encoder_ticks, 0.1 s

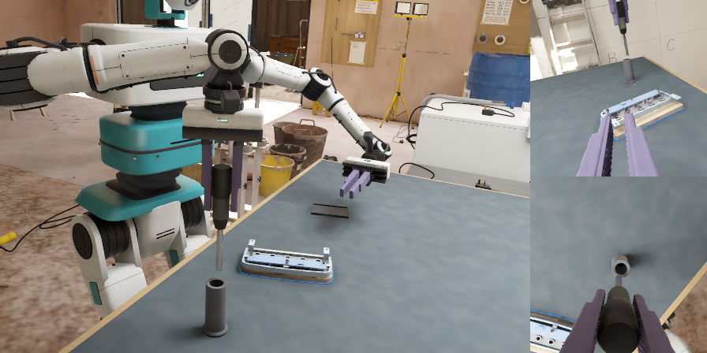R joints 94 41 -82 99 -85 100 -75, 468 -189 254, 0 0 -100, -72 -69 0, 34. L joints 52 72 -91 67 -2 79 -130, 423 328 132, 19 -96 -20, -98 -18 -5, 15. Torso joints 375. Base. Camera 1008 -716 566, -61 72 -33, 75 66 6
3120,2515,1111,3171,1081,3181,1190,34,2642,2865,1018,2807,2022,2951,572,15,375,0,0,2048

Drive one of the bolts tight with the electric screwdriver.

3124,2477,1115,3208,1093,3181,1329,24,2643,2865,1018,2805,2022,2952,572,15,375,0,0,2048
